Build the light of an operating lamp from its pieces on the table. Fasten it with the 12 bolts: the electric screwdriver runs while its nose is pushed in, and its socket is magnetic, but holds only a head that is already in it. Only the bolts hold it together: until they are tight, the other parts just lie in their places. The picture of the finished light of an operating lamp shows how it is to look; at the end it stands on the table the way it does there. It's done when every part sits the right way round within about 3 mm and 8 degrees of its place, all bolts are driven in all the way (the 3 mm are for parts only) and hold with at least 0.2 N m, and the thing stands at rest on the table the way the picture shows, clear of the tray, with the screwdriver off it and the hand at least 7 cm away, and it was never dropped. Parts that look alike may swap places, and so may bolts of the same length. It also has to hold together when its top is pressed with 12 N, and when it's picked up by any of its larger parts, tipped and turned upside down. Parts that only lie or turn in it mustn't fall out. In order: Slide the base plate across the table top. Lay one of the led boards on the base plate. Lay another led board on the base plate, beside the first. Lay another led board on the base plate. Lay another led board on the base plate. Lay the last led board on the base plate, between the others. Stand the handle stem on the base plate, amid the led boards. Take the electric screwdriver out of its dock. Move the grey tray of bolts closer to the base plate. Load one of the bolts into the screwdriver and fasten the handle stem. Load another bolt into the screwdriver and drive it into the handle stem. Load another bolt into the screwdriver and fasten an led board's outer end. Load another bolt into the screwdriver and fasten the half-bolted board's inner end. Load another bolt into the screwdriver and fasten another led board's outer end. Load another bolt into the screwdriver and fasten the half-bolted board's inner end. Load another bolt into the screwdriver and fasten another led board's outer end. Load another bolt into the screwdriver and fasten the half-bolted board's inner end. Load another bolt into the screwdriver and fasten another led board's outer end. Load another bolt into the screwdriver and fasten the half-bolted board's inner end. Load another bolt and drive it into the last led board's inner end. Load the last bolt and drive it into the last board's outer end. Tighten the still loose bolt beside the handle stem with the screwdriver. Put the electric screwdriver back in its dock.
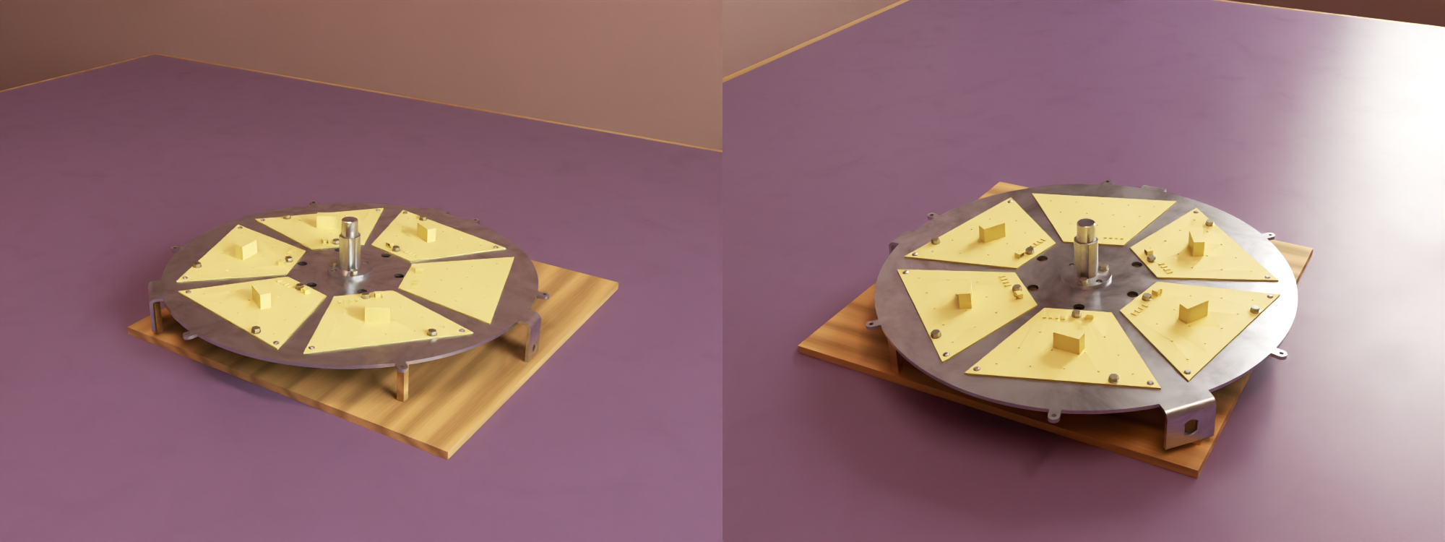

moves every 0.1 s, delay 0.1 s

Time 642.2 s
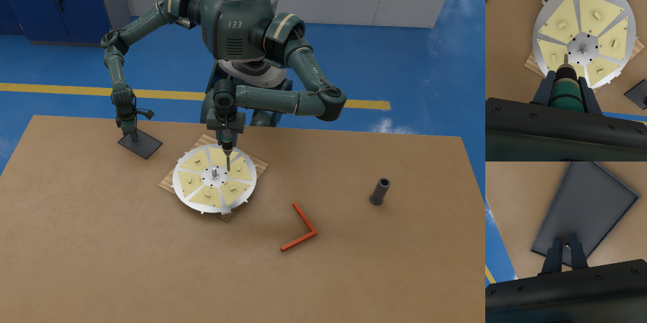C553 R394792495500600500513500401011e375736569 L486745451500600501402499518036e560701451

R489490497500487500500
R486491496500484500500
R487494496500484500500
R491497497500488500500
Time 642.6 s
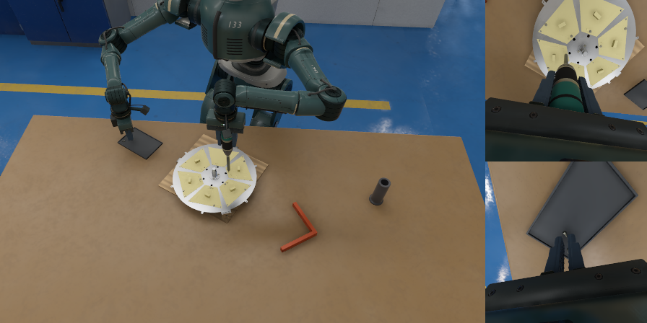C553 R389789493500600500533500406008e374733568 L486745451500600501402499518036e560701451

hold
hold
hold
hold
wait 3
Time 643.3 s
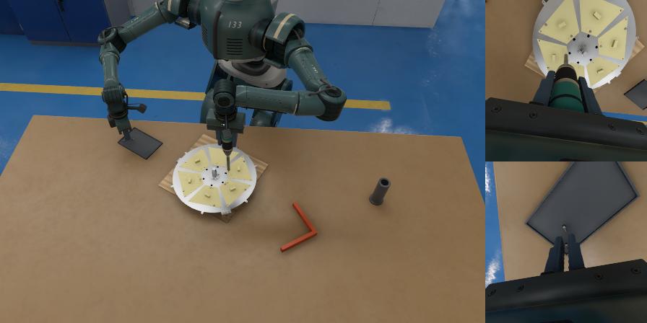C553 R388788493500600500538500407008e374732568 L486745451500600501402499518036e560701451

hold
hold
hold
hold
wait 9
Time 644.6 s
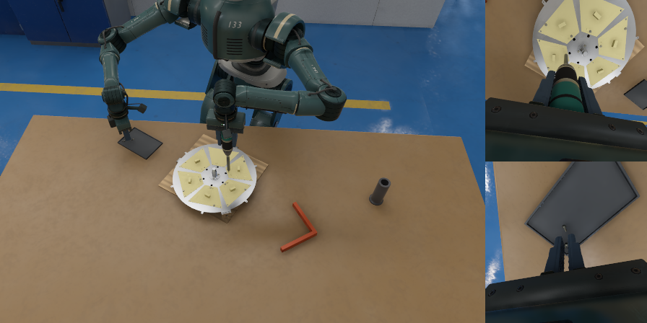C553 R388788493500600500538500407008e374732568 L486745451500600501402499518036e560701451

hold
hold
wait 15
R500500500500499500500
R501502500500496500500 L500500500
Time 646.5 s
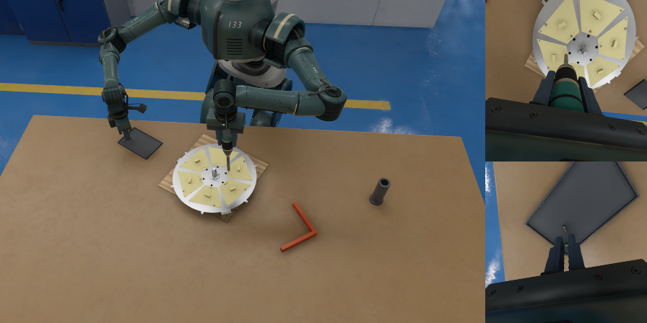C553 R388788493500600500538500408008e374732568 L486745451500600501402499518036e560701451

R502504500500493500500
R503505499499493500500 L500501500
R503505499499493500500 L500501501
R502505500500495500500 L500502501
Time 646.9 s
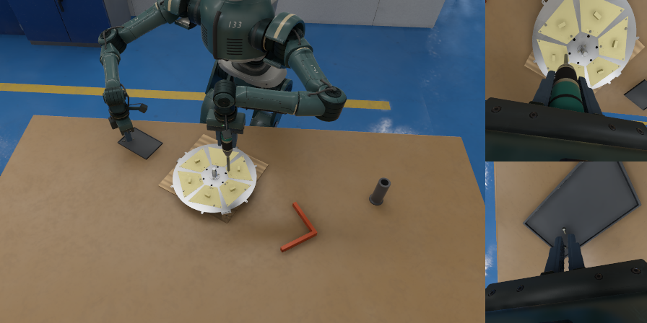C553 R390790492500600499547499412008e374733568 L486746451500600501402499518036e560701451

R501505500 L500502500
R500505500 L500502500
R500505501 L500501500
L500501500
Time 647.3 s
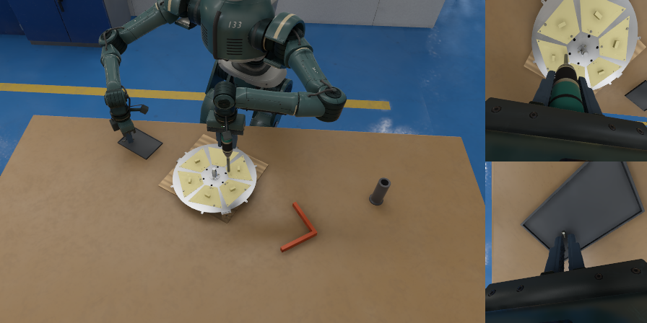C553 R390793493500600500549500413008e374733568 L486747451500600501402499518036e561702451

R500501500 L500502500
L500502500
L500502500
L500499500
R500500500
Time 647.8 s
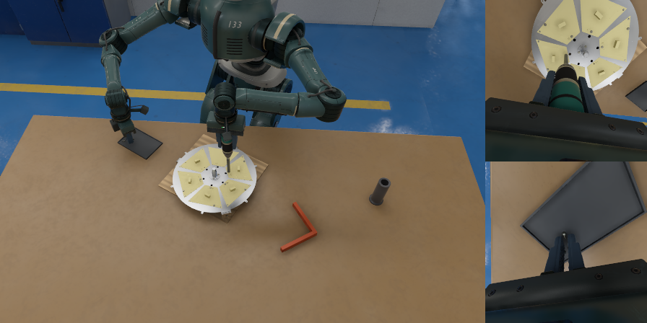C553 R390793493500600500549500413008e374734568 L486747451500600501402499518036e561702451

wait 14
L500501500
R500501500 L500502500
R500502500 L500504500
R500502500500500500492 L500505500
hold
L500504500
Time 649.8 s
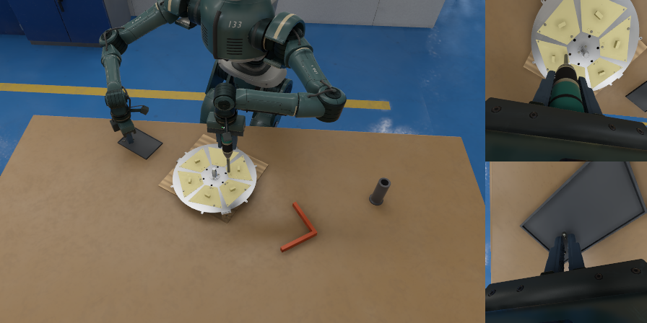C553 R390793493500600500549500413003e374734568 L486748451500600501402500518036e561702452

hold
L500504500
L500505500
hold
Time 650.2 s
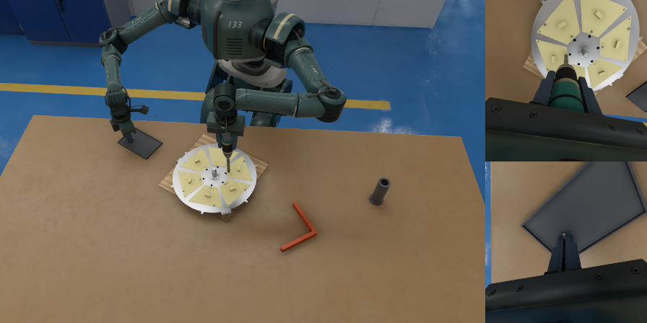C553 R390793493500600500549500413002e374734568 L486748451500600501402500518036e560702451

L500505500
L500505500
R500498499
R501493499 L500505500
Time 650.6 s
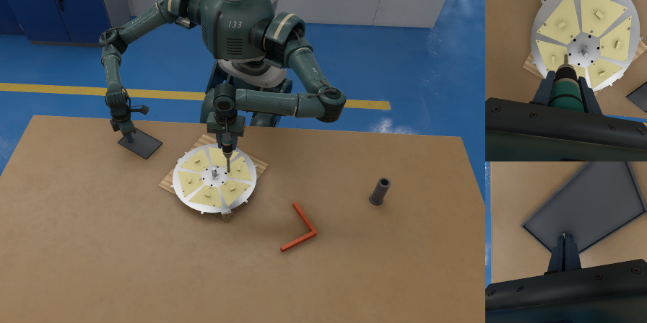C553 R390793493500600500549500413002e374734568 L486749451500600501402500518036e561703451

R502486500499501499500
R505483500498503496500
R514486498496509490500
R523491496494514483500
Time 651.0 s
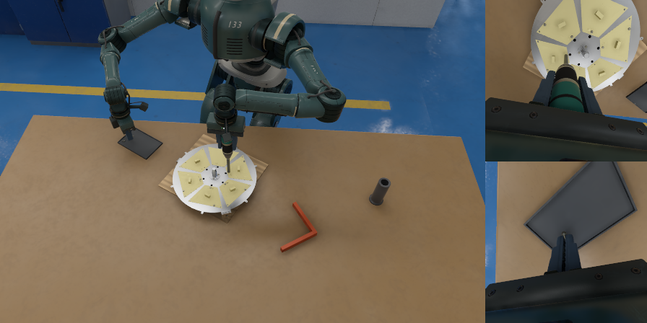C553 R392787493504600497545495411002e373732570 L486749451500600501402500518036e560703451

R529495495492516479500
R530495494492517477500
R532494494494518476500
R532493495496517475500
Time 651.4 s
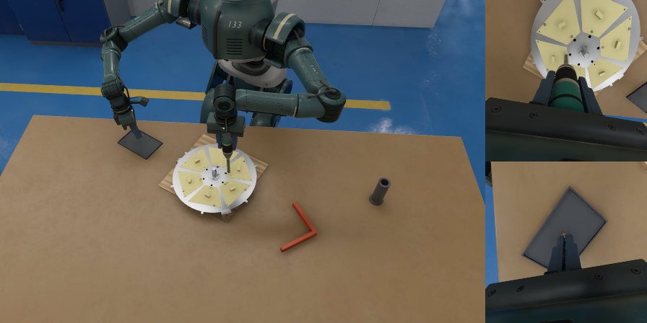C553 R404784490532593482518475405002e374737576 L486749451500600501402500518036e560703451

R531493495497516475500
R531492494497515474500
R531492495498514473500
R531492496500513473500
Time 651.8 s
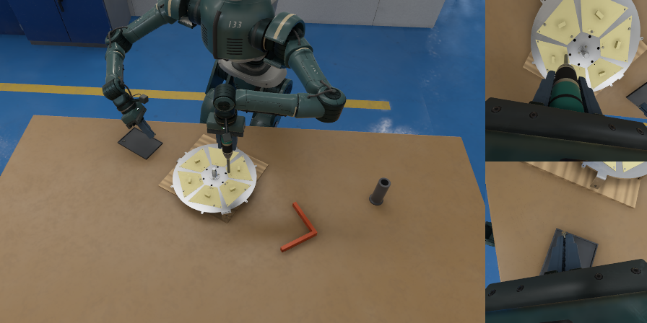C553 R417781488558574467485471406002e377744583 L486749451500600501402500518036e560703451

R530491496501512473500
R530491496502510472500
R529491496502509471500
R526491496503508472500
